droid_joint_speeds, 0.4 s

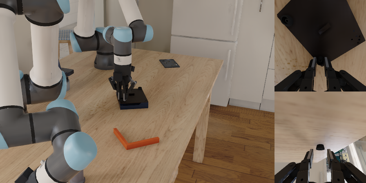R joints -49 29 107 111 125 -51, 374 -786 32, -66 -12 -74, 17 -98 0, 34. L joints 44 23 107 130 90 -52, 371 -68 63, 0 0 -100, 100 -10 0, 18. Camera 890 -1310 658, -31 86 -39, 94 35 2

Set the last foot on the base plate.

[0.00, 0.01, 0.00, 0.00, 0.00, 0.01, 1.00, 0.00, 0.00, 0.00, 0.00, 0.00, 0.00, 1.00]
